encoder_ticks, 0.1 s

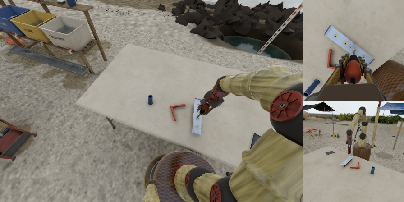R joints 12 -6 32 111 1 42 43, 452 -88 181, 1 1 -100, -83 -56 -2, 31. Torso joints 157. Base. Camera 44 201 874, 52 8 -85, 16 -99 0
2187,1981,2411,3310,2057,2530,2535,31,157,0,0,2048

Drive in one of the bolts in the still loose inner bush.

2185,1983,2413,3309,2056,2527,2544,15,157,0,0,2048
